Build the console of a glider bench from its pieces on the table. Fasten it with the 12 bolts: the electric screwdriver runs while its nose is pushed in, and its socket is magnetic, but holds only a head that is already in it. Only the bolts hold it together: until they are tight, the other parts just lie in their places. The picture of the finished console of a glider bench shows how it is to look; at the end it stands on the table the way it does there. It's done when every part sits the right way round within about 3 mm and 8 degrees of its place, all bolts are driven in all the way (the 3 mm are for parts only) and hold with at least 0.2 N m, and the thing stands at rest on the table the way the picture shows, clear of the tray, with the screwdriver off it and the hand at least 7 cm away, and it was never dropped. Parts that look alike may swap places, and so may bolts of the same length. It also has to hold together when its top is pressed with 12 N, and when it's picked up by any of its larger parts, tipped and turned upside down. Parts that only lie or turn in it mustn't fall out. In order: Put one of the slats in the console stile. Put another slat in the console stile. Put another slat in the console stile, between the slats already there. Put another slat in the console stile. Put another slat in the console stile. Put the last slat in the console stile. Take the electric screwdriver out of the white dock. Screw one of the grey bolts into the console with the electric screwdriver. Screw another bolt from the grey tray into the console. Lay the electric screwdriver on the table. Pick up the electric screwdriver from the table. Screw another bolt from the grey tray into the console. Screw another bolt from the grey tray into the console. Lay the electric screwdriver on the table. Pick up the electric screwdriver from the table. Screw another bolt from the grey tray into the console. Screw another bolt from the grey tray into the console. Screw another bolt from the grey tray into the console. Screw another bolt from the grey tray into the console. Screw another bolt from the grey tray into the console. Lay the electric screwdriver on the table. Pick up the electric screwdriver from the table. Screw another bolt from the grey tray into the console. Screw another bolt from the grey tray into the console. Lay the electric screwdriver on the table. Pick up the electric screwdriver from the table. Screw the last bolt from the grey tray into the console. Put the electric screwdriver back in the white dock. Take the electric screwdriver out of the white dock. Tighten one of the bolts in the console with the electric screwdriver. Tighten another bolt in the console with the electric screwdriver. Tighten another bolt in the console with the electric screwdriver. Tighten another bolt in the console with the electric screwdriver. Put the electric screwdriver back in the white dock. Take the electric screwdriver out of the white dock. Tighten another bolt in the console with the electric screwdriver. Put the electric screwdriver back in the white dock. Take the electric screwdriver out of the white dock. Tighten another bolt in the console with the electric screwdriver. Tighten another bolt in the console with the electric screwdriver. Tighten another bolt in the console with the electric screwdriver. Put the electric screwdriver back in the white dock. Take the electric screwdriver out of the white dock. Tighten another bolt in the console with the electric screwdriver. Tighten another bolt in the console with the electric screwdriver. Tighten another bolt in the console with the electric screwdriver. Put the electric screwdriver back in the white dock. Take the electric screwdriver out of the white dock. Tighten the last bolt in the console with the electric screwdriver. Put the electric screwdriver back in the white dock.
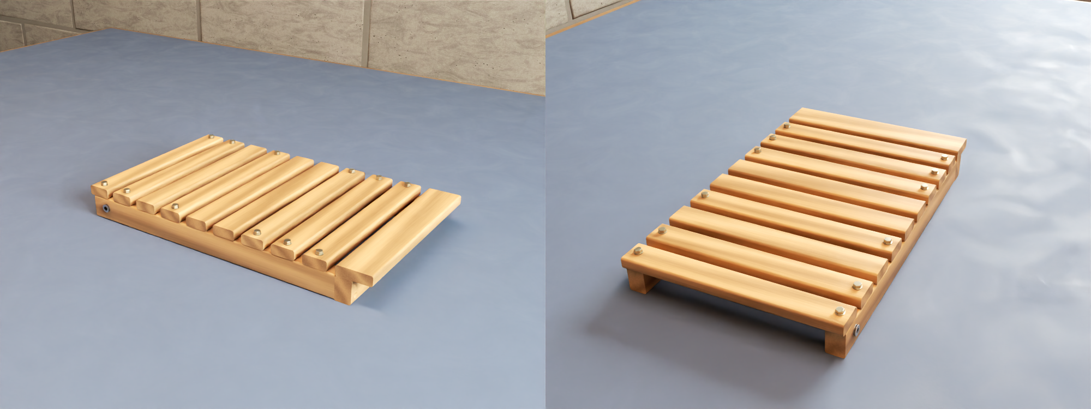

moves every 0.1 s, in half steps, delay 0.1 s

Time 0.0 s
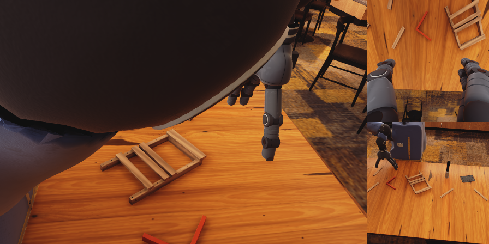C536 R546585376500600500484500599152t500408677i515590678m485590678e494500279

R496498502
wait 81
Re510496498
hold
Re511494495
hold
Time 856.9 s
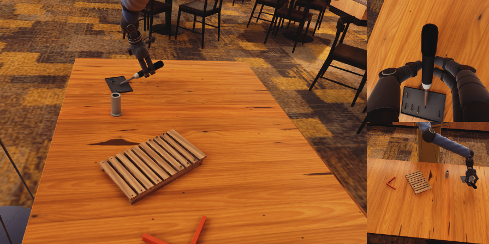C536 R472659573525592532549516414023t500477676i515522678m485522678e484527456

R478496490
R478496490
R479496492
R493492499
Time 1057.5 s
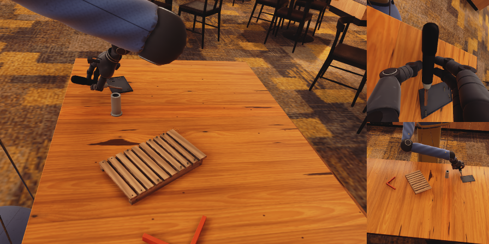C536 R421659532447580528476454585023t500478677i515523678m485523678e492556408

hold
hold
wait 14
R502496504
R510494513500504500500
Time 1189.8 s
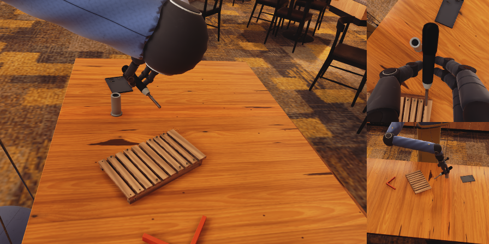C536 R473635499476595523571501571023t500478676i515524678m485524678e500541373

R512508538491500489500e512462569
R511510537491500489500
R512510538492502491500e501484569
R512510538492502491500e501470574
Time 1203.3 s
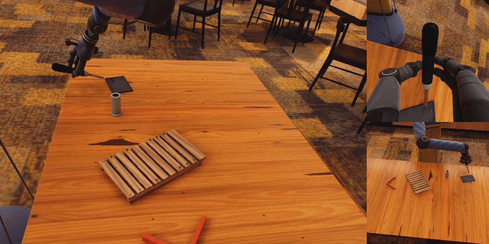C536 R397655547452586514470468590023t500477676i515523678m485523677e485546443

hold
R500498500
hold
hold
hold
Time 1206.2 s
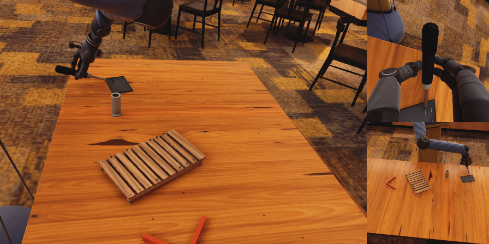C536 R400658550451586515471468590023t500477676i515523678m485523677e484548444

R509504505
hold
hold
hold
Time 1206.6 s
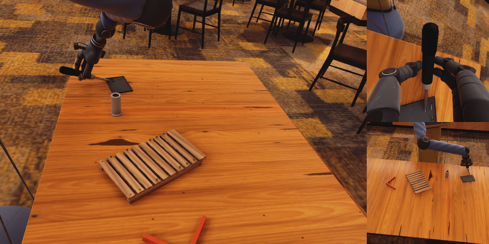C536 R402659551451586515471468590023t500477676i515523678m485523677e483549444

hold
Rm500483494
R501496502
R508498503
R516498506
R518496507e501488506
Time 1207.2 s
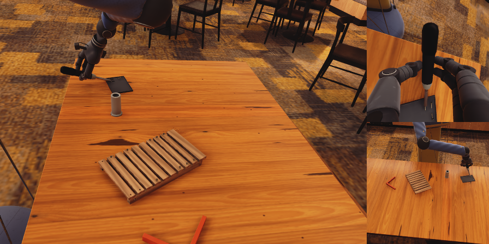C536 R405660552451586515471468590023t500477676i515523678m485523678e483548444

R517496510
R518496512
R520496511
R519496509
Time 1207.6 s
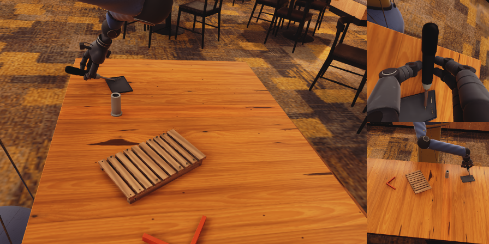C536 R409659554451586515471468590023t500477676i515523678m485523678e483546445

R517498510
R517498510
R517496510
R517496508
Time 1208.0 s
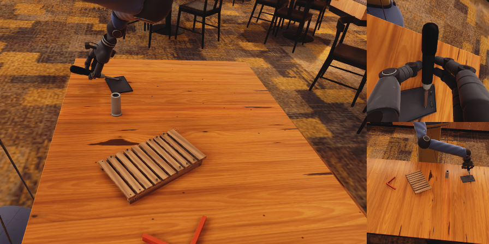C536 R413660556451586515471468590023t500477676i515523678m485523678e483546446

R511494506
R492492497
R476488489
R470486487
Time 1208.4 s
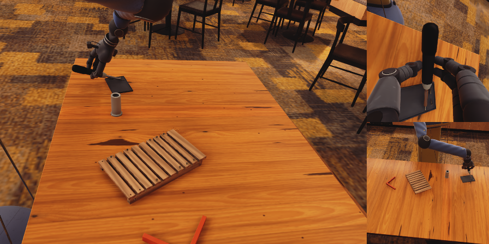C536 R413659556451586515471468590023t500477676i515523678m485523678e484545445

R474486489e502496499
hold
hold
hold
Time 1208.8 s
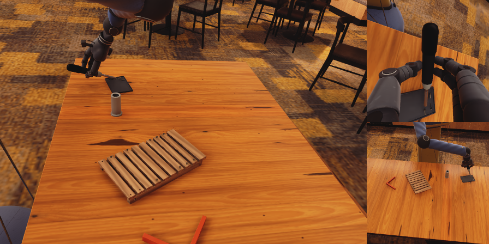C536 R410657554451586515471468590023t500477676i515523678m485523678e484545445

R497496499
R497496499
hold
hold
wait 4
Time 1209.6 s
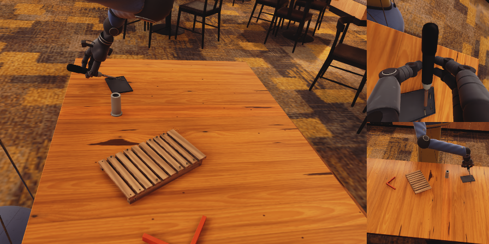C536 R410657554451586515471468590023t500477676i515523678m485523678e484545445

Rt500521492
hold
hold
hold
Rt500522491
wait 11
R505500502500498500500
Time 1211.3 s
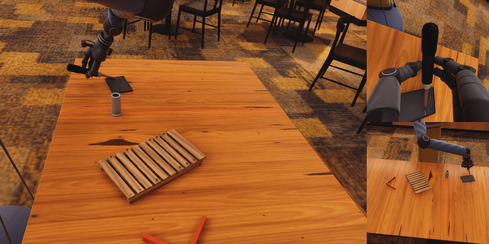C536 R410657554451586515471468590023t500477676i515522678m485522677e484545445

R515506505500496500500
R519508505
R518508506500496500500
R510502504
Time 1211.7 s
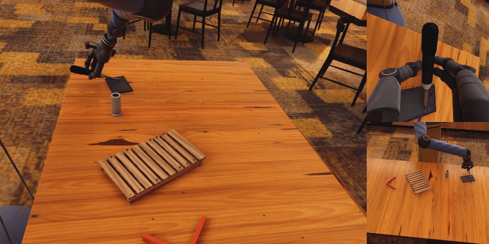C536 R413659555451586514469468590023t500477676i515522678m485522677e484545446

R503498501499500498500
hold
hold
hold
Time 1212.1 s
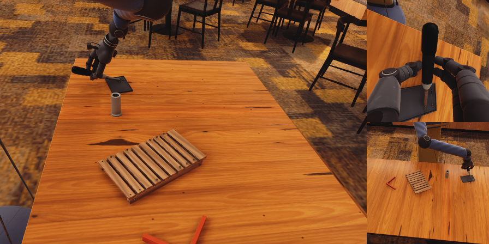C536 R414660555451586513468469589023t500477676i515522678m485522677e483544446

hold
R499496503
R502496504
R503496503
R503498503
R504498505
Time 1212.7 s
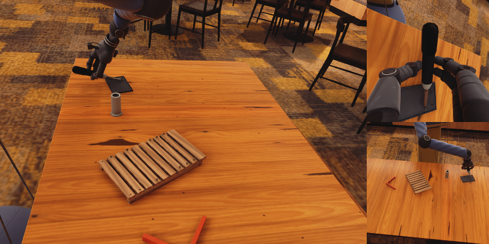C536 R415660556451586513468469589023t500477676i515522678m485522677e483544447

R503500503
R501500502
R499500503
hold
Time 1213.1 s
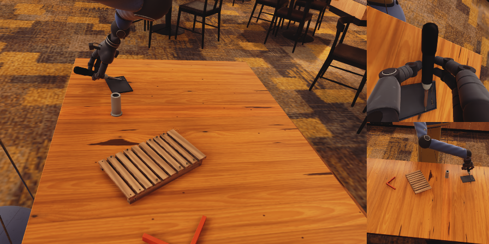C536 R416660556451586513468468589023t500477676i515522678m485522677e483545447

hold
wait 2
R500496500
hold
hold
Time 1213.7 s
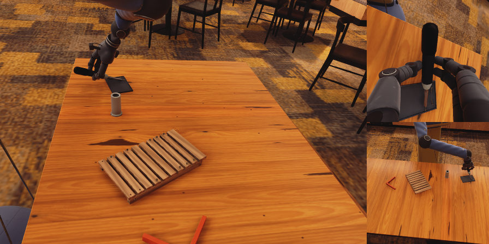C536 R416660556451586513468468589023t500477676i515522678m485522677e483544447

hold
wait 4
R499498503
hold
hold
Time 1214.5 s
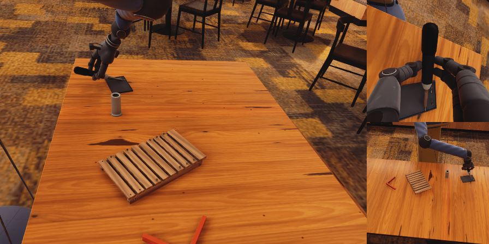C536 R416661557451586513468469589023t500477676i515522678m485522677e483545448

R500496500
hold
hold
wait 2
R495496498
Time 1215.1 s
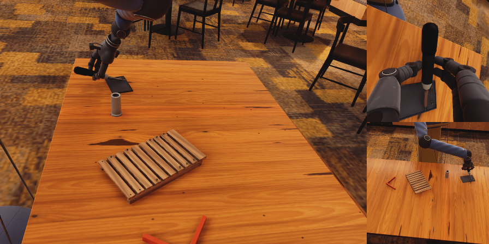C536 R416660557451586513468468589023t500477676i515522678m485522677e483545447

R489494494501500502500
R478492490506502504500
R471490484510504504500
R476490484511506506500e515520454
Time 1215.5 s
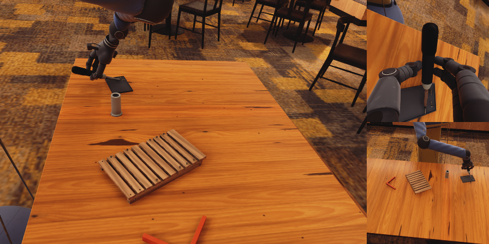C536 R413660555450585516470465589023t500477676i515522678m485522677e484546445

R483490490511506506500
R491494495508504503500
hold
R497496503501500502500
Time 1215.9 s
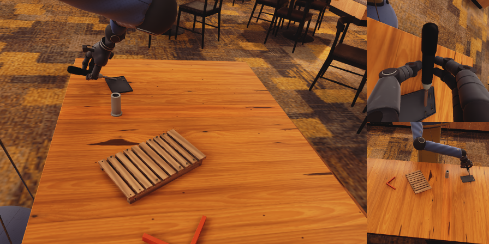C536 R410659553448582523474459587023t500477676i515522678m485522677e486550436

hold
hold
R499496498
hold
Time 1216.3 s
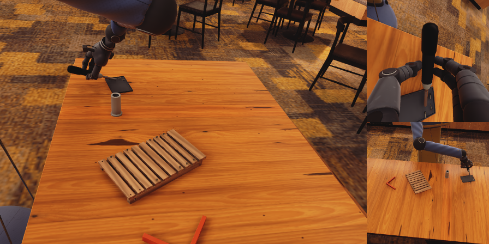C536 R410659553447582523474458587023t500477676i515522678m485522677e486550436

hold
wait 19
R498496501
R506494504
R515494511
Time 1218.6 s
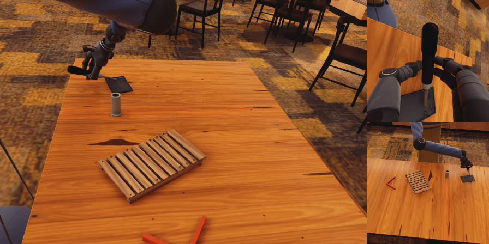C536 R410659553447582523474458587023t500477676i515522678m485522677e486550436

R521498513
R518506512499502498500
R512506508
hold
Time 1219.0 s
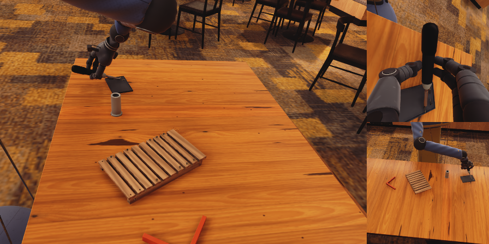C536 R415659556448582523474459587023t500477676i515522678m485522677e486549437

hold
hold
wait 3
R501496502
R503498503
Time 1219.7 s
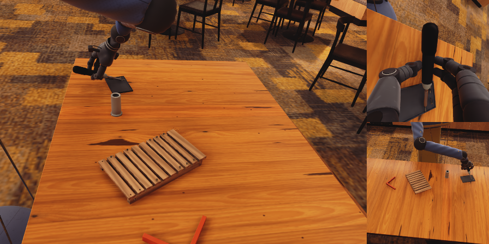C536 R415660556448582524475459587023t500477676i515522678m485522677e486550437

R503500501
R500502500
R499500503
hold
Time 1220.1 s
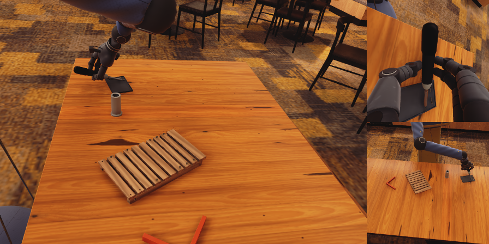C536 R416660556448582524475459587023t500477676i515522678m485522677e486550437

hold
hold
hold
hold
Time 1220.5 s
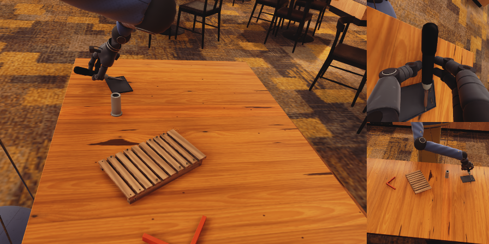C536 R416660556448582524475459587023t500477676i515522678m485522677e486550438

R498498501
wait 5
R501496502
Rm500484494
hold
hold
hold
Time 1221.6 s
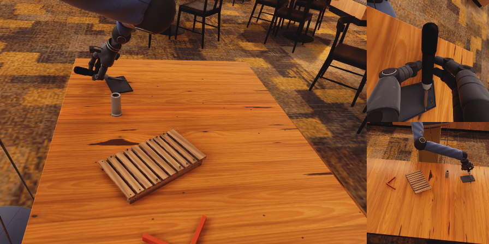C536 R416661557448582524475459587023t500477676i515522678m485522677e486550438

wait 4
R495496498
R489494494501500502500
R477490488506502504500e505508476
R471490484510504504500
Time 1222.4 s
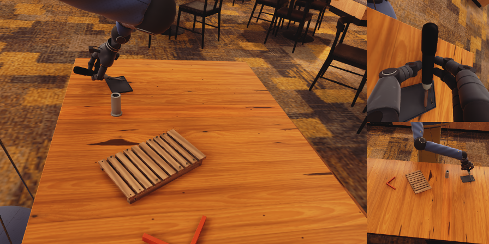C536 R415660556447581524475458587023t500477676i515522678m485522677e486551435

R476490484513506505500
R482492488511506506500
R491494495506504504500
hold
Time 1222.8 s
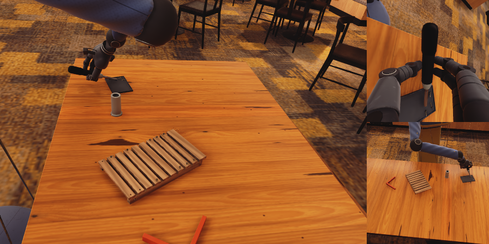C536 R411659553446578532480451585023t500477676i515522678m485522677e487554427

R499498503501500502500
hold
hold
R497496499
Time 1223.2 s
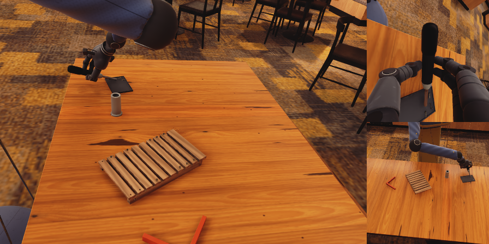C536 R411659553445576533481449584023t500477676i515522678m485522677e487555426

hold
hold
hold
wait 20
R502496504
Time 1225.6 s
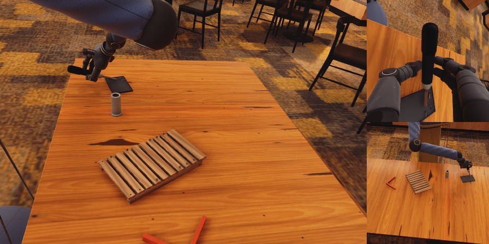C536 R410659553445576534481449584023t500477676i515522678m485522677e487555426

R511494511499502498500
R517496514499504498500
R519502514
R515506509
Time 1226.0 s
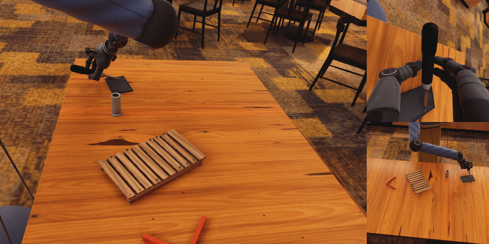C536 R413659555446577534482450585023t500477676i515522678m485522677e487555427

hold
hold
hold
hold
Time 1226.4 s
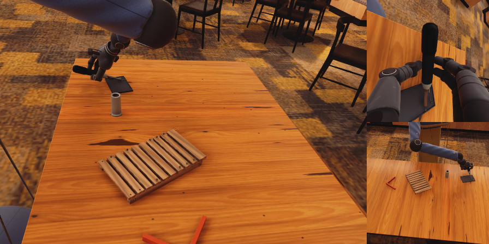C536 R415660556446577534482450585023t500477676i515522678m485522677e487555428

hold
R498498501
R501498502
R502498504
R501498502
R501502502
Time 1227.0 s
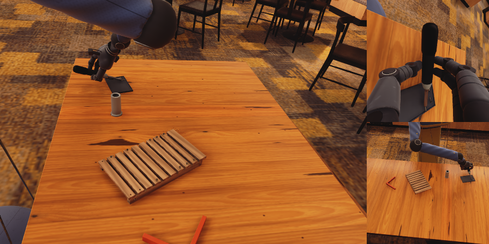C536 R416660557446577534482450585023t500477676i515522678m485522677e487555428

hold
R501498502
hold
hold
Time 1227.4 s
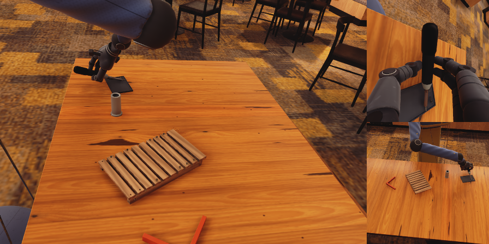C536 R416661557446577534482450585023t500477676i515522678m485522677e487556428

hold
hold
hold
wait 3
R501496502
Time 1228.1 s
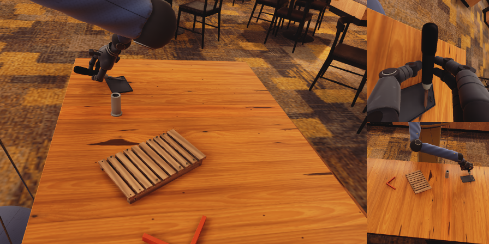C536 R416661557446577534482450585023t500477676i515522678m485522677e487555428

hold
R500498500
R500498500
hold
hold
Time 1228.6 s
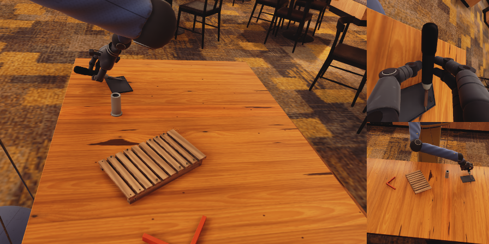C536 R416660557446577534482450585023t500477676i515522678m485522677e487555428

hold
R495496498
R490494496e503498497
R481492491505502502500
